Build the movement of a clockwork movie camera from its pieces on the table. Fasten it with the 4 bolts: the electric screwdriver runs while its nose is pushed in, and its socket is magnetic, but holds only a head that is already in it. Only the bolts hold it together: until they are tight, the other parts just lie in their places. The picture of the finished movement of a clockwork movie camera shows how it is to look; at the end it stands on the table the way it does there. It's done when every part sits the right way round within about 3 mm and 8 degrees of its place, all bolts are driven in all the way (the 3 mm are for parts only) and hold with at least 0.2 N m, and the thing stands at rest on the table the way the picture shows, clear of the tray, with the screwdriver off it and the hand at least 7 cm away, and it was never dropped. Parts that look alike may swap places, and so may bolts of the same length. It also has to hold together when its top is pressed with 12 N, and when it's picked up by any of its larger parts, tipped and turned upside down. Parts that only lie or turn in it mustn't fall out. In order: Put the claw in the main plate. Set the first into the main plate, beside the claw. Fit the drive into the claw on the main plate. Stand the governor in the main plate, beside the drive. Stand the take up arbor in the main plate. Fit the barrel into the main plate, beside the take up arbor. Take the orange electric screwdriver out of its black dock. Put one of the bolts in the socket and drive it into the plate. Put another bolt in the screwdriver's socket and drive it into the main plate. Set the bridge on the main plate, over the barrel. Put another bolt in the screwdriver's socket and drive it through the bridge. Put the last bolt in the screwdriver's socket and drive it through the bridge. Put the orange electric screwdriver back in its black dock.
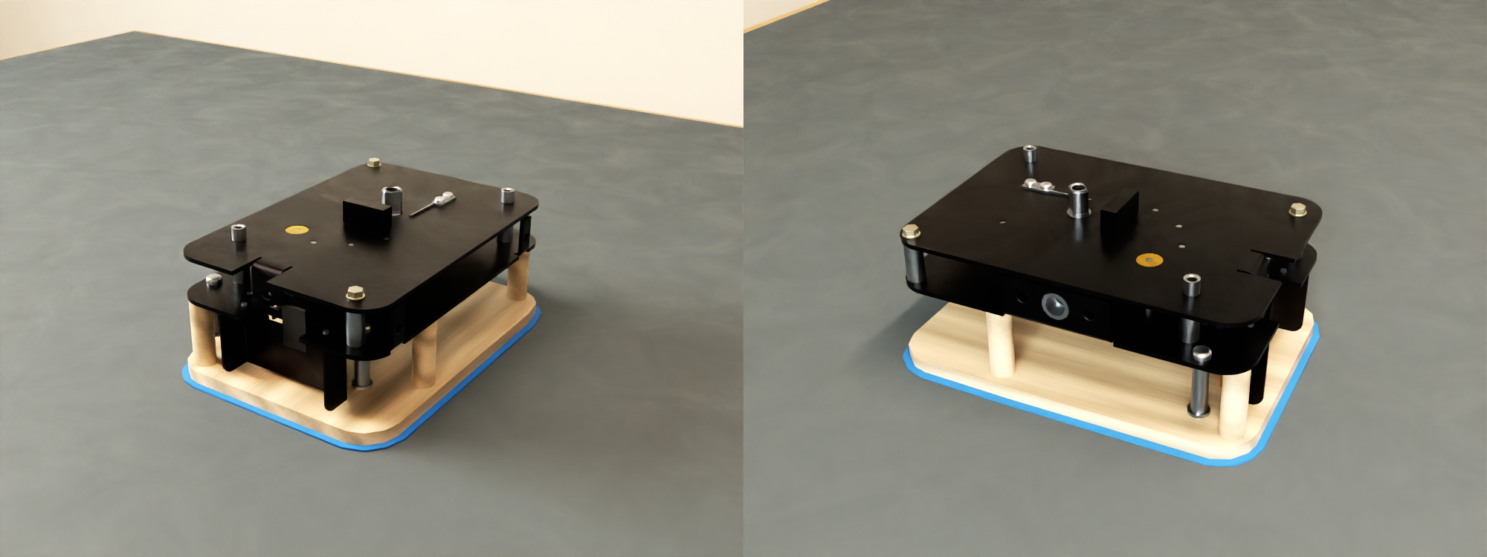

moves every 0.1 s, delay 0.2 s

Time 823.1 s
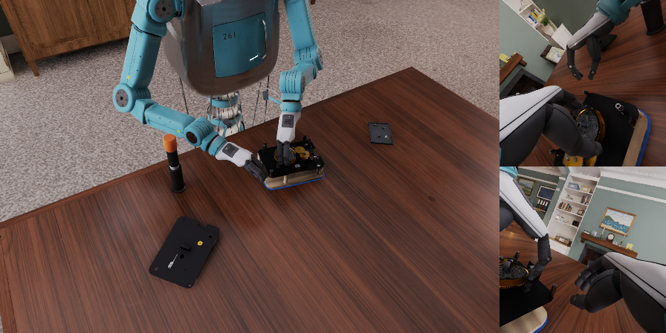C546 R509714449561578487551449431017t515531625i524562626m507563626e407689510 L529715474506600499514500599060t515493625i521418625m504417625e555685564

L500501500
Le485506502
hold
hold
R500500500
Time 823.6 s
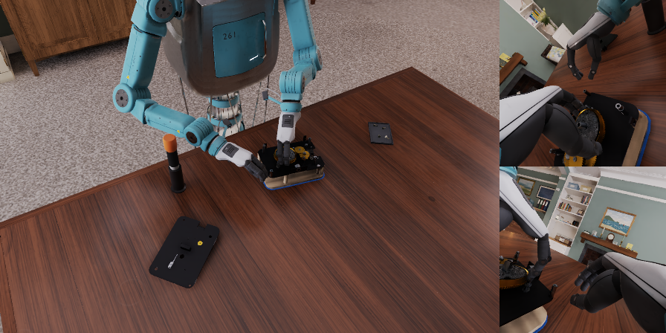C546 R509714449561578487551449431017t515531625i524562626m507563626e407689510 L529715474506600499514500599060t515493625i521418625m504417625e551687565

hold
hold
hold
hold
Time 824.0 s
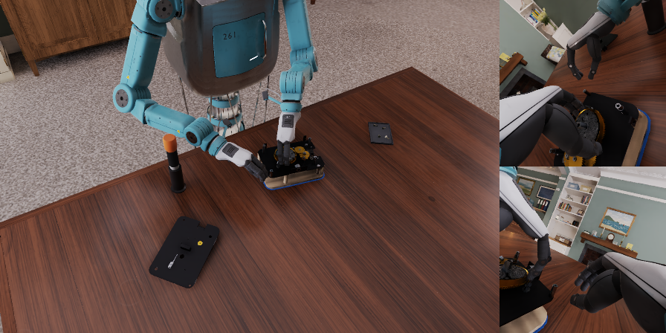C546 R509714449561578487551449431017t515531625i524562626m507563626e407689510 L529715474506600499514500599060t515493625i521418625m504417625e551687565

hold
hold
hold
hold
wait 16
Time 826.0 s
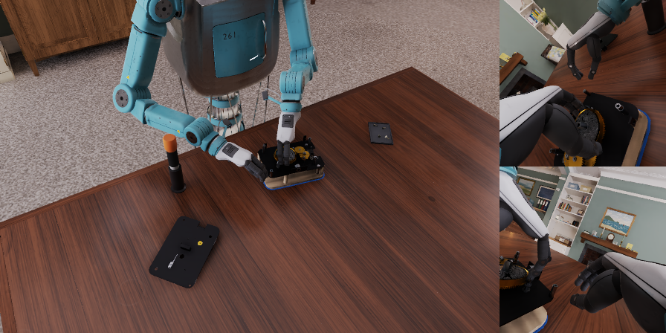C546 R509714449561578487551449431017t515531625i524562626m507563626e407689510 L529715474506600499514500599060t515493625i521418625m504417625e551687565

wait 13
L499500500
L499499500
L499498500
L500498499
L500498499
hold
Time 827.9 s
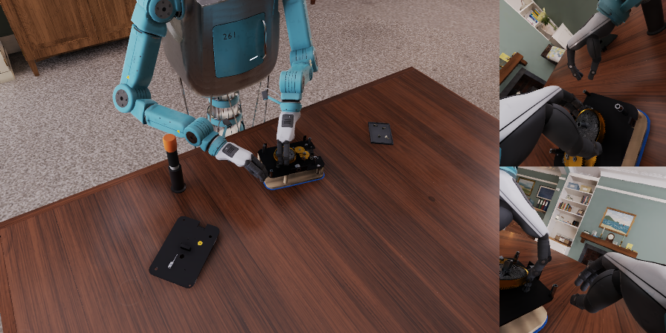C546 R509714449561578487551449431017t515531625i524562626m507563626e407689511 L529715474506600499514500599060t515493625i521418625m504417625e551687564

hold
hold
hold
hold
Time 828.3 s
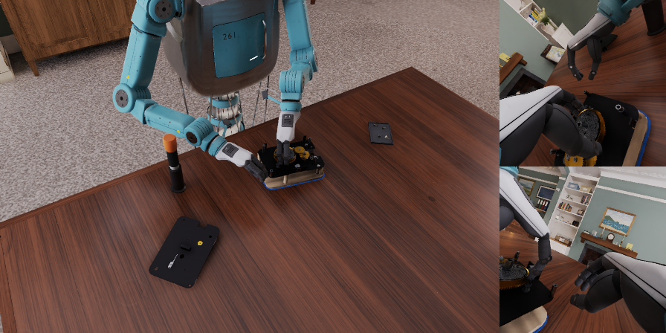C546 R509714449561578487551449431017t515531625i524562626m507563626e407689511 L529715474506600499514500599060t515493625i521418625m504417625e551687564

hold
hold
hold
hold
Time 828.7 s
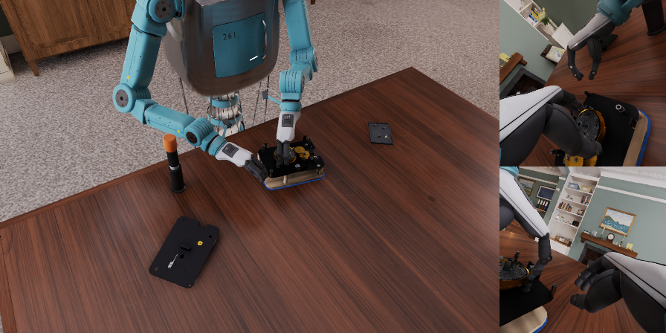C546 R509714449561578487551449431017t515531625i524562626m507563626e407689510 L529715474506600499514500599060t515493625i521418625m504417625e551687564

hold
hold
hold
hold
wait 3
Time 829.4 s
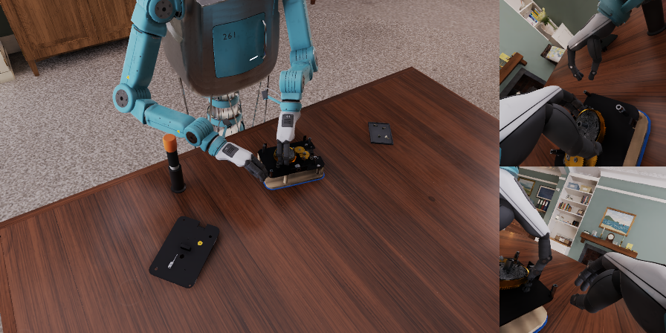C546 R509714449561578487551449431017t515531625i524562626m507563626e407689510 L529715474506600499514500599060t515493625i521418625m504417625e551687564

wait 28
L501499501501500499500
L501499502501499498500
L500500501502499497500
L499500500502500498500
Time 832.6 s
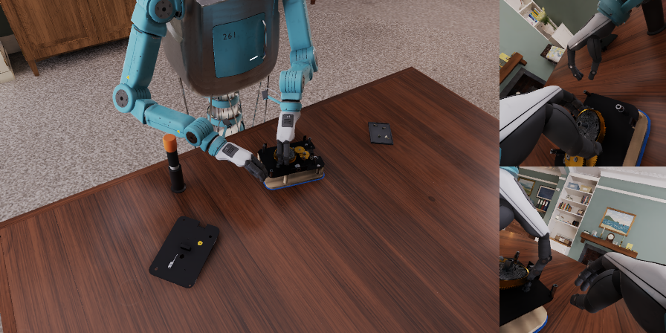C546 R509714449561578487551449431017t515531625i524562626m507563626e407689510 L529715474507600500514499599060t515493625i521418625m504417625e551687564

hold
L500500500
L500500500
hold
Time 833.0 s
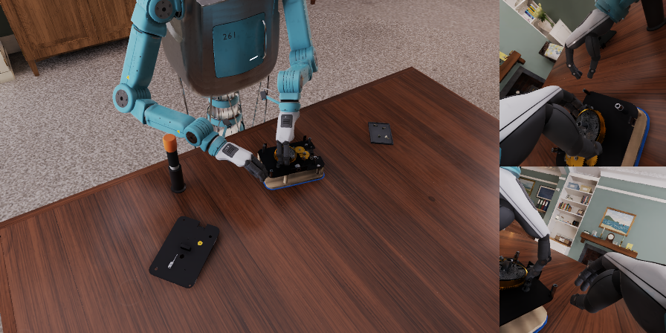C546 R509714449561578487551449431017t515531625i524562626m507563626e407689510 L529715474510600502514497599060t515493625i521418625m504417625e550686563

L499499499
L499499498
hold
hold
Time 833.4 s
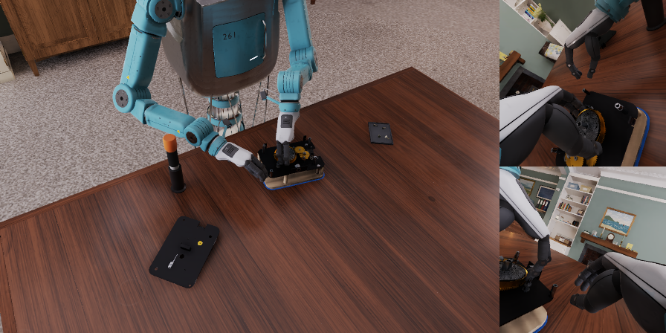C546 R509714449561578487551449431017t515531625i524562626m507563626e407689510 L529715474510600502514497599060t515493625i521418625m504417625e550686563

hold
hold
L500500500
L500501500
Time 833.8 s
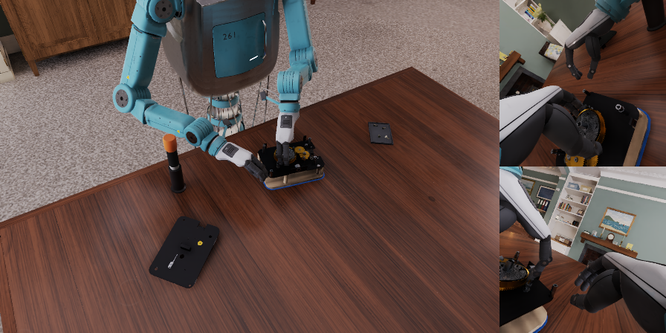C546 R509714449561578487551449431017t515531625i524562626m507563626e407689510 L529715474510600502514497599060t515493625i521418625m504417625e550686563

hold
hold
L500500501
L500500501499499501500
